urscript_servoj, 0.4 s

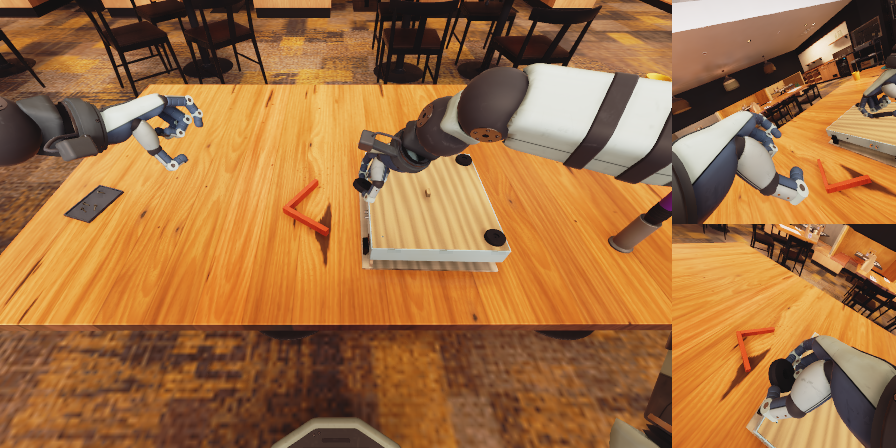R joints 131 31 65 103 48 -12 -4, 519 -46 181, -17 40 -90, 99 7 -15, 23, tips 13 15 90, 14 63 91, 5 37 53, -9 36 47. L joints 138 73 68 112 38 -16 -45, 508 211 287, 20 -57 -80, -87 26 -41, 31, tips 13 -9 91, 13 -69 92, 5 -36 62, -8 -34 55. Torso joints 582. Base. Head 0 50. Camera 131 1 550, 64 0 -77, 0 -100 0
servoj([2.2887, 0.5379, 1.1258, 1.8039, 0.8419, -0.2019, -0.0761]) # right
rq_move(183) # right
set_thumb([0.013, 0.015, 0.090]) # right
set_index([0.014, 0.063, 0.091]) # right
set_middle([0.005, 0.037, 0.053]) # right
set_ring([-0.009, 0.036, 0.047]) # right
servoj([2.4068, 1.2781, 1.1938, 1.9605, 0.6645, -0.2725, -0.7845]) # left
rq_move(156) # left
set_thumb([0.013, -0.009, 0.091]) # left
set_index([0.013, -0.069, 0.092]) # left
set_middle([0.005, -0.036, 0.062]) # left
set_ring([-0.008, -0.034, 0.055]) # left
set_torso([0.582])
set_base([0.000, 0.000, 0.0000])
set_head([-0.0007, 0.8718])

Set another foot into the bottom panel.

servoj([2.3305, 0.5138, 1.0299, 1.9811, 0.8858, 0.0012, -0.1866]) # right
rq_move(232) # right
set_thumb([0.014, 0.019, 0.090]) # right
set_index([0.014, 0.057, 0.090]) # right
set_ring([-0.009, 0.035, 0.048]) # right
servoj([2.5051, 1.1660, 1.2282, 1.9185, 1.0349, -0.2833, -0.8496]) # left
rq_move(154) # left
set_thumb([0.012, -0.009, 0.091]) # left
set_index([0.013, -0.070, 0.091]) # left
set_torso([0.583])
set_base([0.000, 0.000, -0.0001])
